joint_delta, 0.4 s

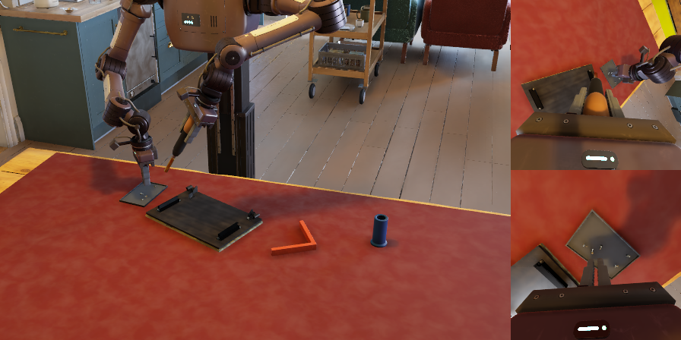R joints 10 26 -37 91 -74 -61 -20, 360 -128 58, 1 3 -100, -77 -64 -2, 6. L joints 95 47 -111 108 -46 12 -69, 457 71 294, 0 -50 -87, -67 -65 37, 34. Torso joints 878. Base. Camera 1922 746 1007, -85 -27 -46, -30 95 -1

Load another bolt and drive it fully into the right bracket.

R485498499460575497532502 L500501500500500501500466 B500500500
